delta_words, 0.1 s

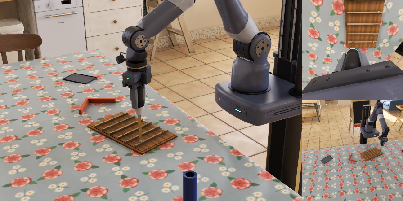R -63 601 1378, 0 100 1, 49 0 87, 36. Base. Camera 773, -1 40 92, 100 3 0

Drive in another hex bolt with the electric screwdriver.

R up 1 tipaway 0 close 36 B500500500
